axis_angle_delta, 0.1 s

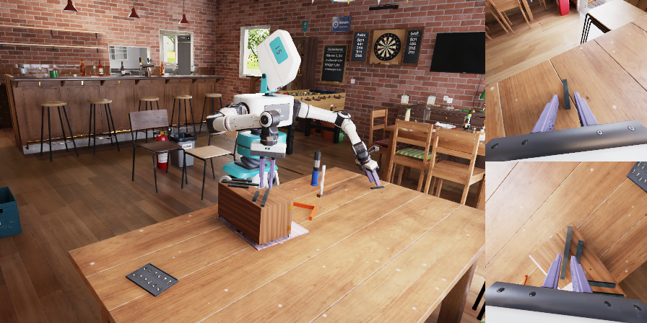R 538 -461 991, 0 0 -100, -79 -61 0, 22. L 535 444 803, 19 54 -82, 94 -34 0, 40. Base. Camera 1383 -1339 1457, -71 64 -30, 66 75 4

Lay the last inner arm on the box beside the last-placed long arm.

right position: 0.0 0.0 0.0; rotation: 0.29 -0.92 0.25 0.1
left position: -0.1 -0.2 -1.7; rotation: -0.21 -0.16 -0.96 0.2
base: 0.0 0.0 0.0
